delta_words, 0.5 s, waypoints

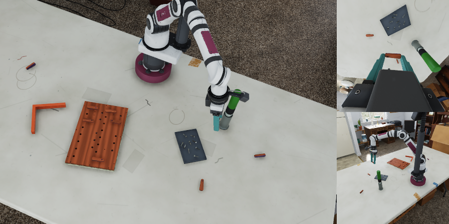R 285 1010 680, 21 98 -2, 28 -4 96, 46. Camera 1255, 9 82 57, 99 -11 0

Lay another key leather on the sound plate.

R left 192 up 2 near 4 tipnear 5 cw 29 tipleft 3 close 10
